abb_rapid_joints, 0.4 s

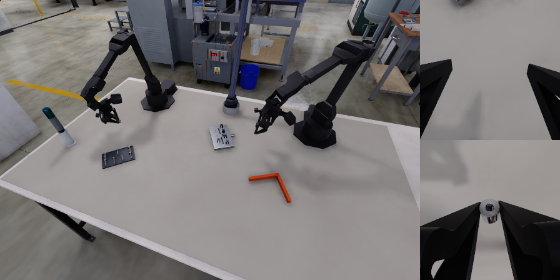R joints -16 12 111 5 80 35, 351 -532 57, -34 19 -92, -77 -62 16, 15. L joints 51 -10 125 15 51 -47, 237 191 112, 0 -31 -95, -100 0 0, 66. Camera 967 231 738, -66 -25 -71, -34 94 -2
T_ROB_R: MoveAbsJ [-15.6,12.4,110.5,5.3,79.5,35.0], vmax, fine, tool0;
T_ROB_R: g_MoveTo 15.1;
T_ROB_L: MoveAbsJ [50.6,-9.9,125.2,14.5,51.2,-47.0], vmax, fine, tool0;
T_ROB_L: g_MoveTo 66.0;

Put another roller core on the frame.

T_ROB_R: MoveAbsJ [-3.1,7.2,113.4,-2.3,75.0,41.3], vmax, fine, tool0;
T_ROB_R: g_MoveTo 10.5;
